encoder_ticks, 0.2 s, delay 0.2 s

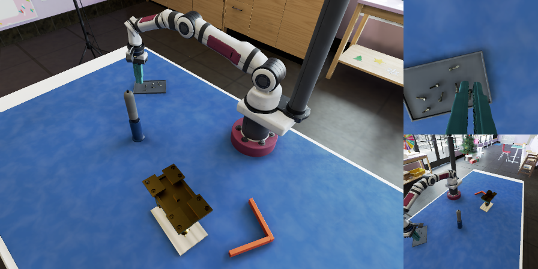R joints 82 70 42 -19 78 45, 97 -564 43, 6 -3 -100, 50 -86 6, 6. Camera 628 296 724, -51 -46 -73, -68 73 2
2975,2847,2526,1834,2938,2562,6

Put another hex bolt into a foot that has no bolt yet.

2957,2670,2766,1931,2956,2502,0
